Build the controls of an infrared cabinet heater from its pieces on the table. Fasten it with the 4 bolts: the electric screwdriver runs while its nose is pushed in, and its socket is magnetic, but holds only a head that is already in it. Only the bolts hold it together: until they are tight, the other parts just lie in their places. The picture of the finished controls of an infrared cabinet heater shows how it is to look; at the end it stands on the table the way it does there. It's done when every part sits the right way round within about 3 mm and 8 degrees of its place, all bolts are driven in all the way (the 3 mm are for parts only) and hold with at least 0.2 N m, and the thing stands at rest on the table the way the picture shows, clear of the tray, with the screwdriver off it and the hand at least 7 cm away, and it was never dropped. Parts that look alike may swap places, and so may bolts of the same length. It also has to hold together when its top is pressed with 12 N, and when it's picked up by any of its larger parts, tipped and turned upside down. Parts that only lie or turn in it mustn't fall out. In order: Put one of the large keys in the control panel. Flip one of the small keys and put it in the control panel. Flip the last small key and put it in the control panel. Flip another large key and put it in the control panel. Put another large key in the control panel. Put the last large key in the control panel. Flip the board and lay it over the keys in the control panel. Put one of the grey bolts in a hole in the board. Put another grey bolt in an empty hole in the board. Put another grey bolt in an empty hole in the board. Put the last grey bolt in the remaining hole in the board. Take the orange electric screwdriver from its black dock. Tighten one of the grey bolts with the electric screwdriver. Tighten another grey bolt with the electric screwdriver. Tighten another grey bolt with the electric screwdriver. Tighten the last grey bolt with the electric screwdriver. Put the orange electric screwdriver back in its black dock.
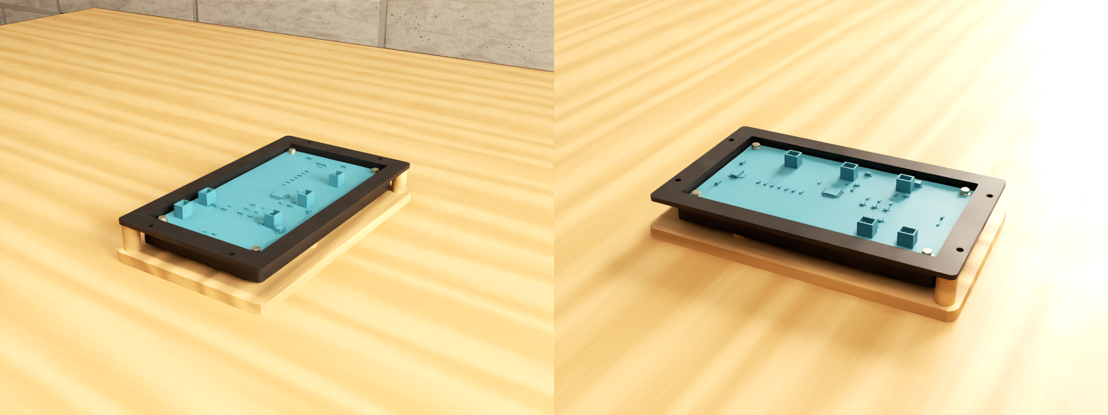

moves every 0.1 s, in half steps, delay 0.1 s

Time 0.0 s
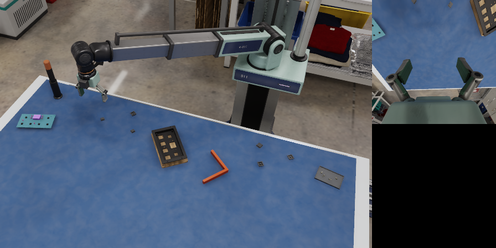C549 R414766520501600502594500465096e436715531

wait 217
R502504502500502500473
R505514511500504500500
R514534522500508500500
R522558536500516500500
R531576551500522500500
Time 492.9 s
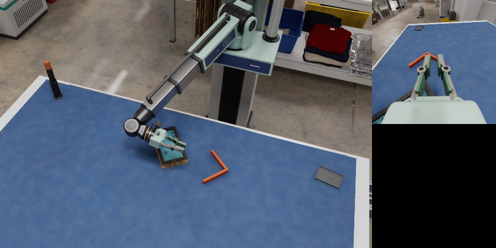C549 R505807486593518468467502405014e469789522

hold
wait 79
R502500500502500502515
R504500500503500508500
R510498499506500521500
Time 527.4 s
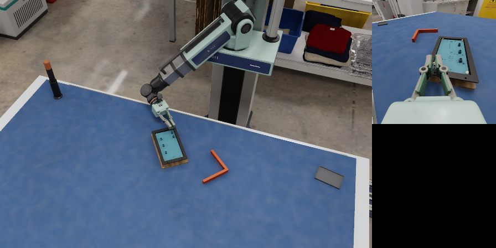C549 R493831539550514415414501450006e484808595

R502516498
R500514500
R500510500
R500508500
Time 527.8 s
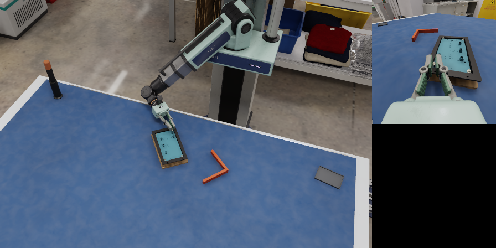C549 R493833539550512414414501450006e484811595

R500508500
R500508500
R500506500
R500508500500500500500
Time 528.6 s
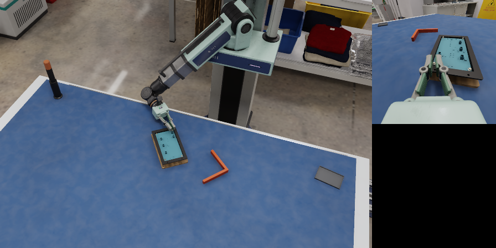C549 R493835539550511414413501450006e484813595

hold
hold
hold
hold
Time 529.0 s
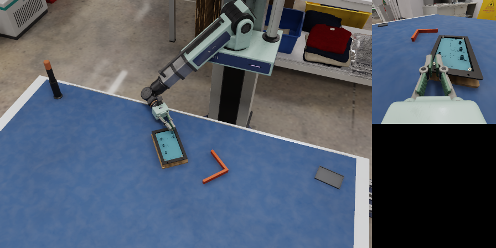C549 R493835539550511414413501450006e484813595

hold
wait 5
R500506500
R500500500
hold
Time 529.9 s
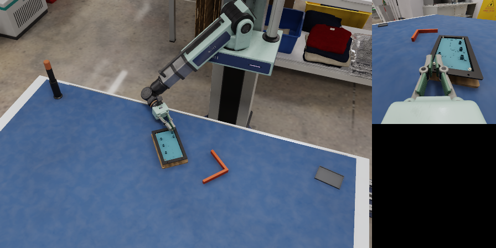C549 R493835539550511414413501450006e484813595

R500498500502500502507
hold
hold
hold
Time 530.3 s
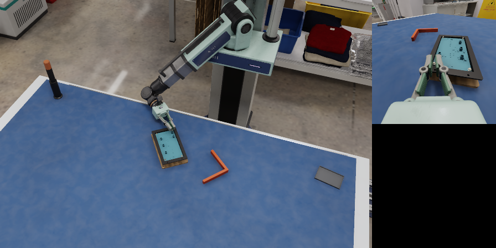C549 R493834539550512414413501450010e484812595

hold
hold
hold
hold
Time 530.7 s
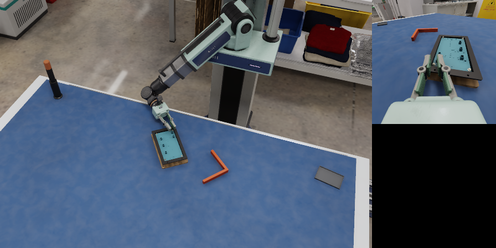C549 R493834539550512414413501450013e484812595

hold
hold
hold
hold
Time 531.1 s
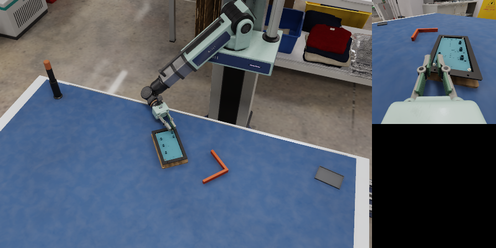C549 R493834539550512414413501450014e484812595

hold
hold
hold
hold
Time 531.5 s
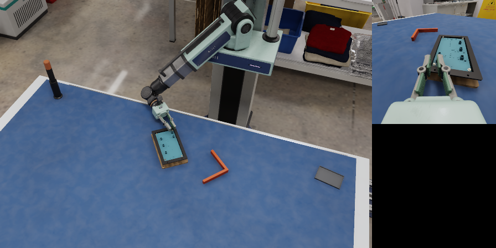C549 R493834539550512414413501450014e484812595

hold
hold
hold
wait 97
R500488498
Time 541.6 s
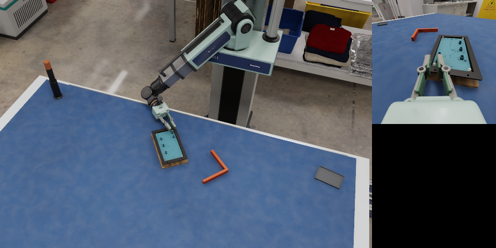C549 R493834539550512414413501450014e484812595

R498472500
R483448506504498502500
R462430514510498505500
R431422527515496510500
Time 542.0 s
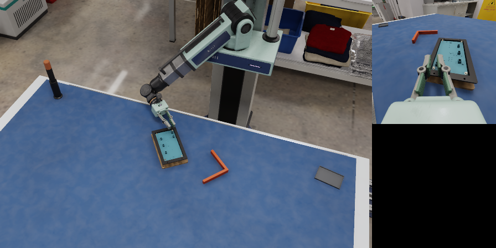C549 R491829539550513415414501450014e484809595

R406426537521494512537
R393436543523492514500
R389448547525492515500
R386454549526492517500
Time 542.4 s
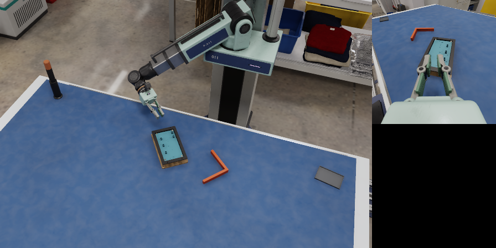C549 R476817545552527419416501446023e472793598

R382456550526492517500
R380458550526492519500
R380460550526492519500
R381464548524492519500
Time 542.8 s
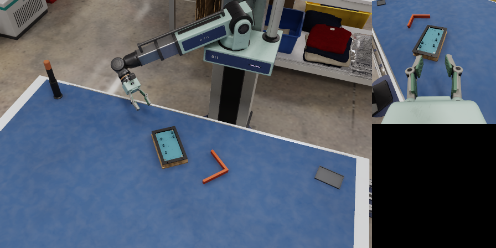C549 R459810553552542426418501443050e454779601

R379464548524492519500
R377464548524492519500
R375462548526492521500
R376464550526492521500
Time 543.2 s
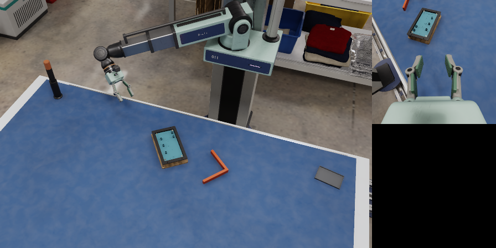C549 R437804562549560437421501439050e436767603

R378466552526492521500
R380468552524492521500
R378470552524492521500
R378470552524490521500
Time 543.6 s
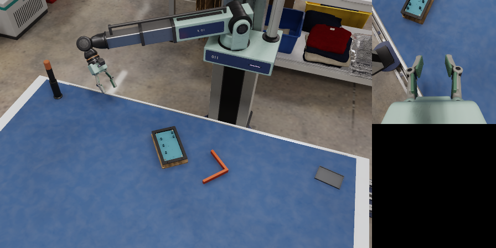C549 R416798571544574449424501435050e419755604

R378470550524490523500
R383468548524490523500
R386468549524492523500
R386466551524492523500
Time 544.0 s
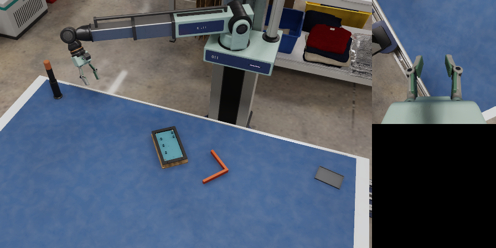C549 R396793579537585462427501431051e403745605

R386466553524492525500
R384466555524492525500
R382466554522492524500
R382468552522492524500
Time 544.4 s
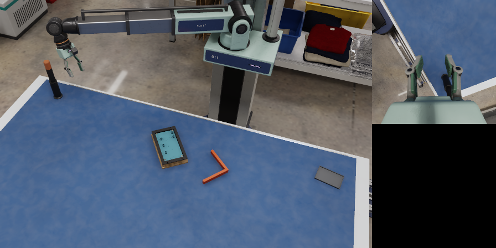C549 R377787588526594476430501428050e390736606

R384468551522492524500
R385466549522492524500
R385466547522492524500
R395468544518492522500
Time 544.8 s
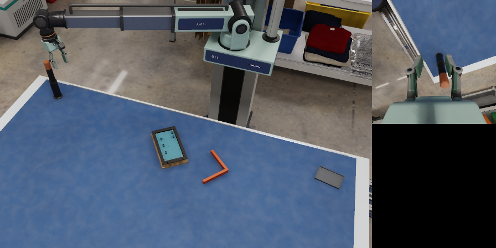C549 R360783596515598487433501425050e377728607

R412470537516492520500
R431476529513494515500
R448484521509496513500
R467492513
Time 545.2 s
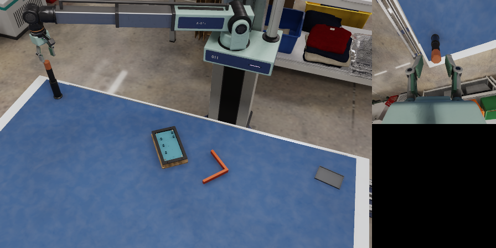C549 R342777603504600498437501422050e367723608

hold
hold
hold
hold
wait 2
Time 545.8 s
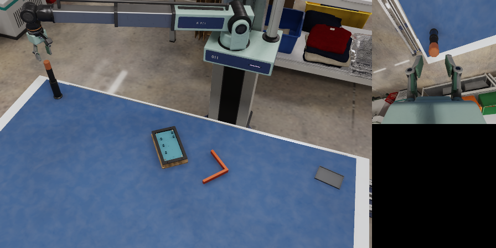C549 R339777604501600499437500422051e365722608

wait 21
R500504500502500500494
R502516500
R504532498500498500500
R504546498
R502552500
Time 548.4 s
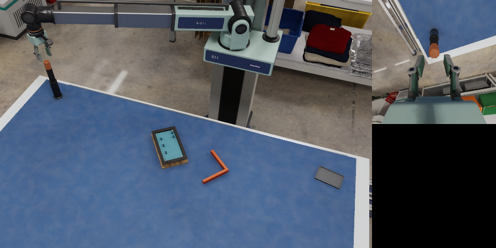C549 R340778604501600500437501422044e365724608

R500554500
R500554500
R500556500
R500550500
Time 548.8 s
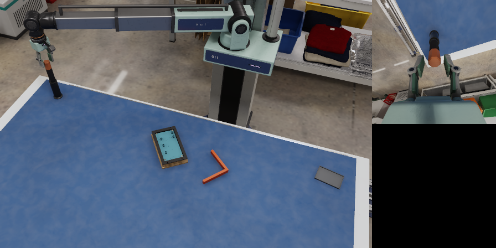C549 R340788604501600499438500422044e365732608

R500536500
R500522500
R500512500
R500506500
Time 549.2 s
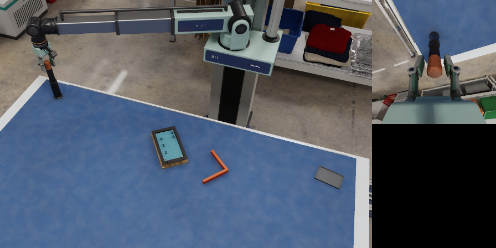C549 R340795604501600499438500422045e365738608

hold
R500502500500500500460
R500500500500500500460
R500500500500500500460
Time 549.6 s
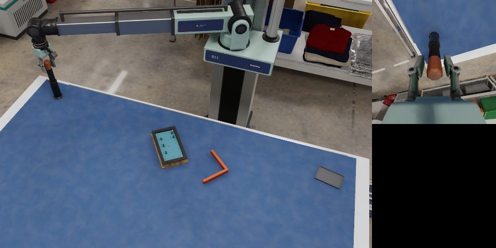C549 R340795604501600499438500422045e365739608

R500500500500500500470
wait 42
R500496500
R502484502
R502464502
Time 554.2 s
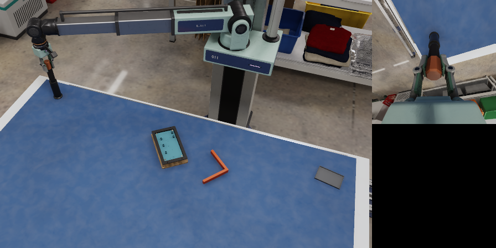C549 R340795604501600499438500422027e366739608

R502432502
R500408502
R500394500
R500388498
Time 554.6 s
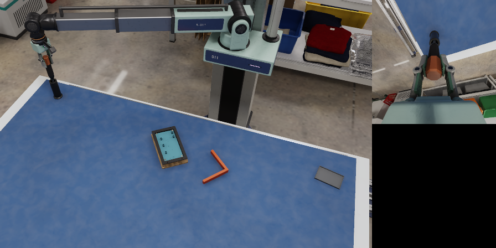C549 R340787605501600499438500422027e366731608

R503388494
R516400485
R548428467502500498500
R583460452
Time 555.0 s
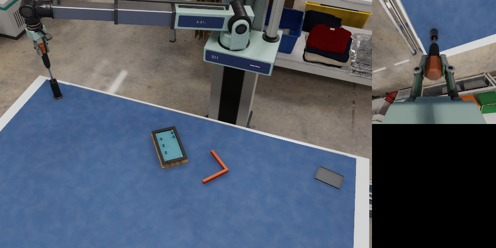C549 R340771604501600499438500422027e366715607

R607486440500500498500
R617502439500500498500
R619514440
R619520438
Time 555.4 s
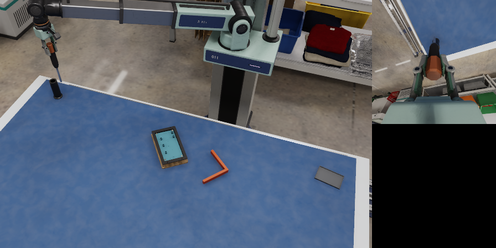C549 R353764596502600500438501422027e380711599

R617520437
R617518437
R621518436
R623518436
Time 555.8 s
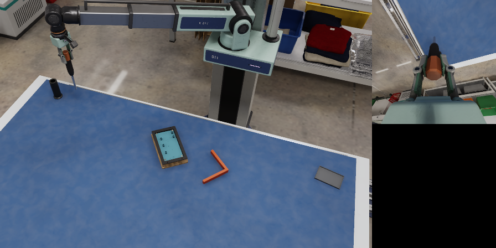C549 R376767584502600500438502421027e400714590

R623516438
R619512440
R617510437
R617508437
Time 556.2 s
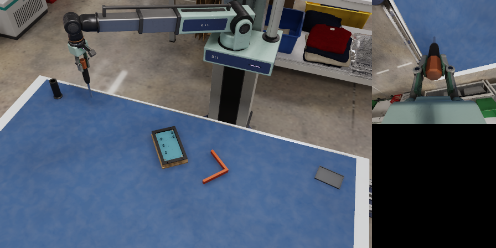C549 R396770574502600500438502422027e420717581

R615510437
R615514439
R617516439
R619518440
